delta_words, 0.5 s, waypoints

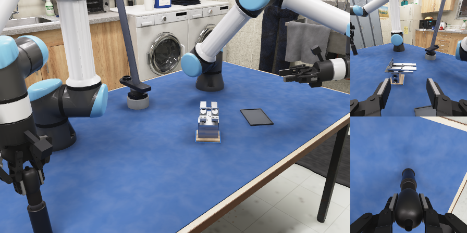R -317 413 550, 2 100 -2, -55 -1 -83, 35. L 401 372 1096, -99 14 5, 5 0 100, 60. Camera 592, -1 44 90, 100 1 0

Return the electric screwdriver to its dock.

R right 1 down 1 near 1 tipright 1 open 20 L right 0
